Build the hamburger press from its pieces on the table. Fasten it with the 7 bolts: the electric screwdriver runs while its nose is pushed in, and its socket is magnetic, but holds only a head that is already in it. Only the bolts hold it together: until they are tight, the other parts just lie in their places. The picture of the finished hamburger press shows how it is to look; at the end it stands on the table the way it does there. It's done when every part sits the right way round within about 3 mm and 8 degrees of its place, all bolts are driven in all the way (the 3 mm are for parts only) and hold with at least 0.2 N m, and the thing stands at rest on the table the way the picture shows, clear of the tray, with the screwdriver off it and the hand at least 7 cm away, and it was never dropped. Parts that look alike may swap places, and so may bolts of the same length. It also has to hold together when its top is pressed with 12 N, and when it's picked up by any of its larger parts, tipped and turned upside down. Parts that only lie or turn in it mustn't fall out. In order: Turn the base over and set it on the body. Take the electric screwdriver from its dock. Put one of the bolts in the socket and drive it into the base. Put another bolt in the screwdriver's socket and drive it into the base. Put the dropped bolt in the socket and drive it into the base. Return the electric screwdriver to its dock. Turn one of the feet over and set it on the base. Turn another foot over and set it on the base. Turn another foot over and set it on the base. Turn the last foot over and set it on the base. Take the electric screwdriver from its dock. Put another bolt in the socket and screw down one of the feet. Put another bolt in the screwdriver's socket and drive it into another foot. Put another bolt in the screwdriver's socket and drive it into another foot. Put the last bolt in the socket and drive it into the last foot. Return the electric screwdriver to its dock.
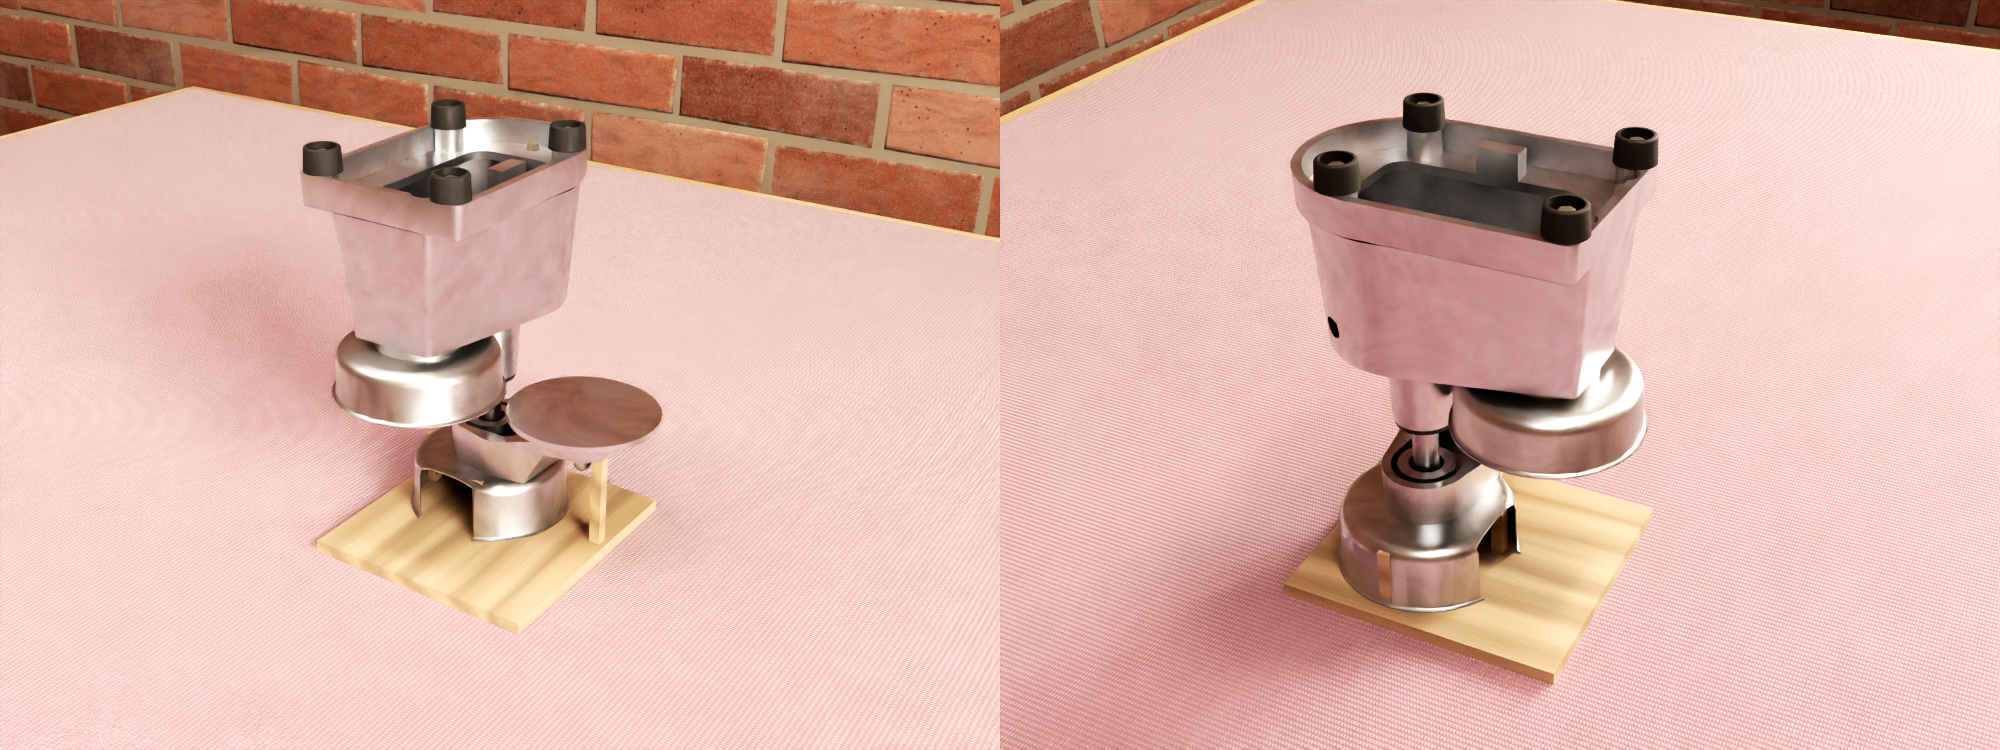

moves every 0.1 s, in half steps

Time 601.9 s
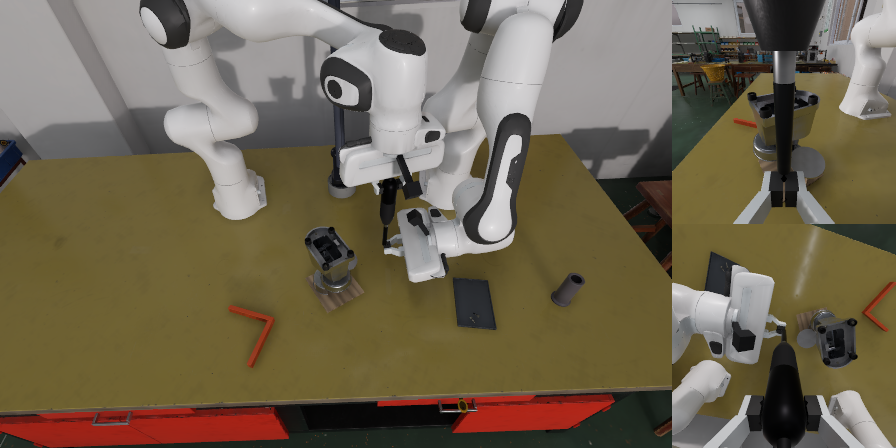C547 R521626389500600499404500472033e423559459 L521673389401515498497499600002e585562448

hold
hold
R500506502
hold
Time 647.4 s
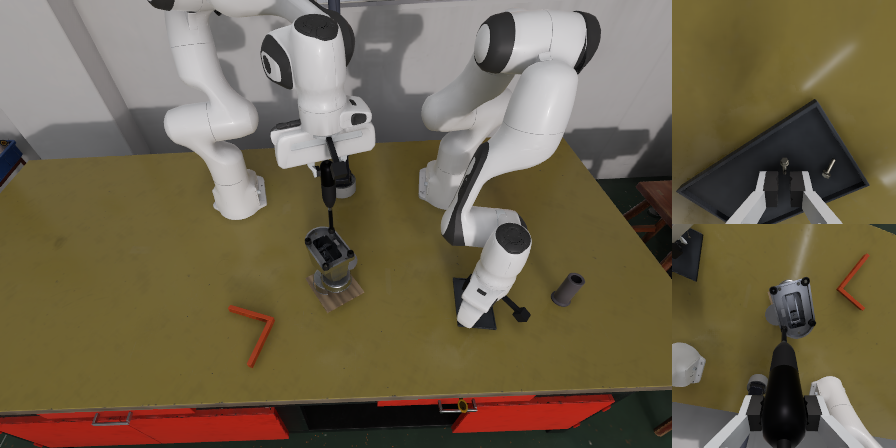C547 R489623401500600499404500471032e413557494 L583718371500600500432500426010e590572430

R500470500 L500506500
R502470500
R500478498
R500486498
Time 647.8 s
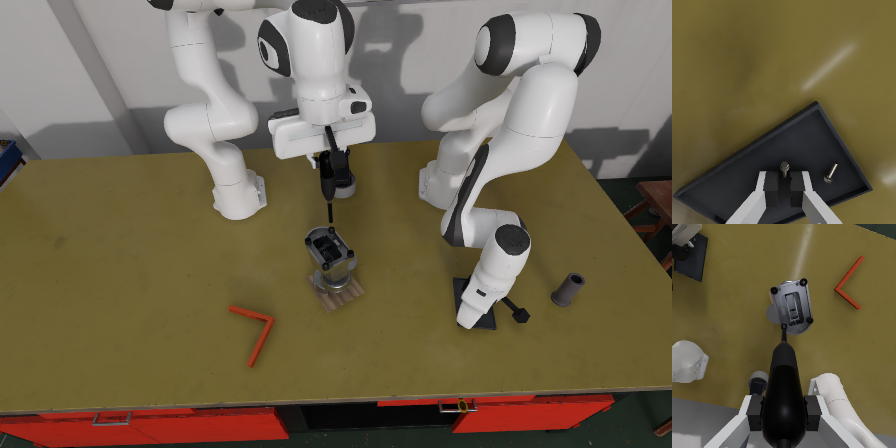C547 R489617401500600499404500471032e413557495 L583719371500600500432500426010e590573429

hold
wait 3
R500496500
hold
hold
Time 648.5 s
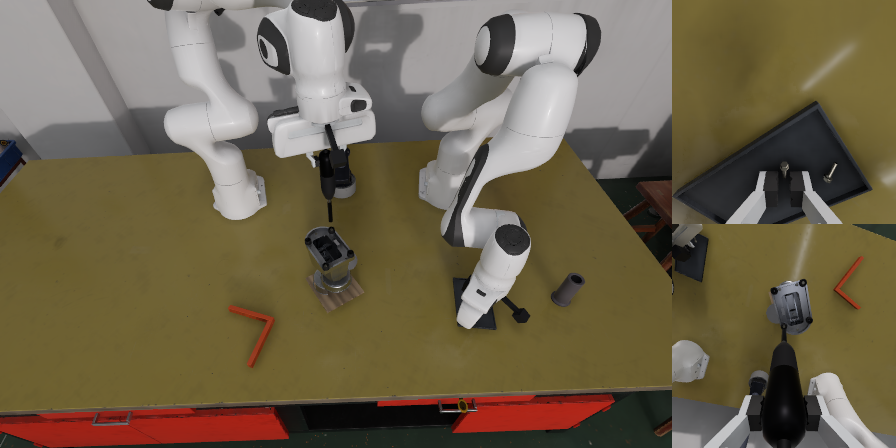C547 R489616401500600499404500471032e413557494 L583719371500600500432500426010e590573429

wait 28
L500500500500500500490
R502498500
R504498498
R506498497
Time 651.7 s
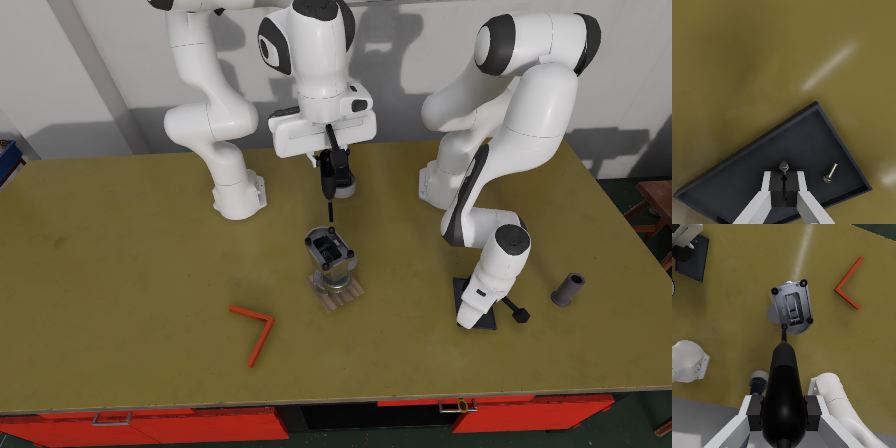C547 R489616401500600499404500471032e413557494 L583719371500600500432500426002e590573429

R508498497
R510496497
R512496497
R513496495
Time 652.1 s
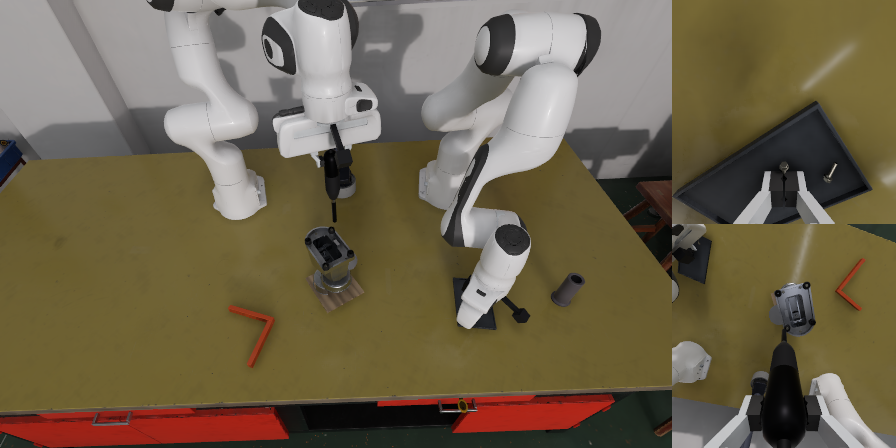C547 R492616400500600499404500471032e414556492 L583719371500600500432500426002e590573429

R513496495
R511496495 L500496498
R513498495 L500490498
R513498495 L498480500500496500500
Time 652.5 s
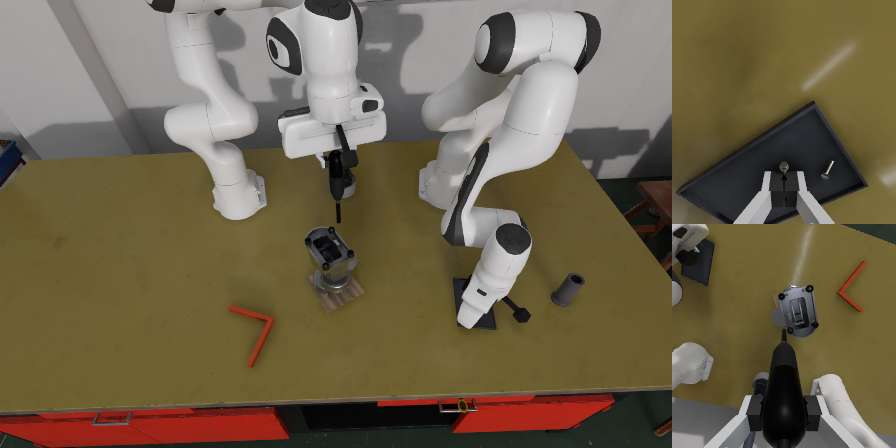C547 R494616399500600499404500472032e414556490 L583717370500600500432500426002e590572430

R513496495 L496472504500490502500
R511494495 L487464505502480504500
R511498495 L483462508503468506500
R511498495 L475460509503458508500
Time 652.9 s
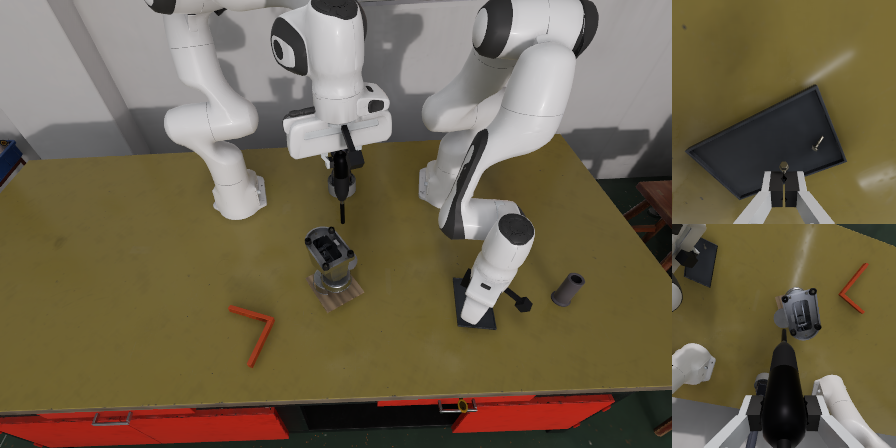C547 R497615398500600499404500471032e415556487 L581710372496600501447498415002e590568436

R511498495 L471460511503450510500
R511496495 L468462513505446513500
R513498495 L469464511505444513500
R513496495 L469468511506444515500
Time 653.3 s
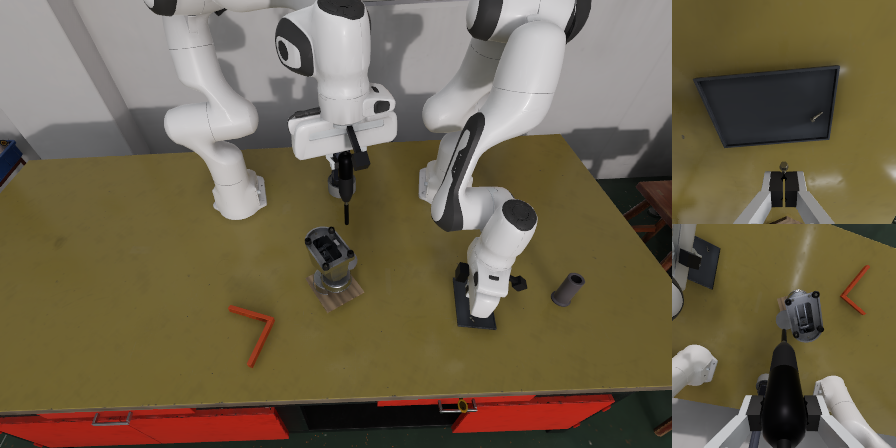C547 R499615397500600499404500472032e416555485 L574702374487599500485498401002e588563444

R513496495 L469468511508446515500
R513496495 L469470511510448515500
R513498495 L467470508512448515500
R513496495 L469472511514446516500
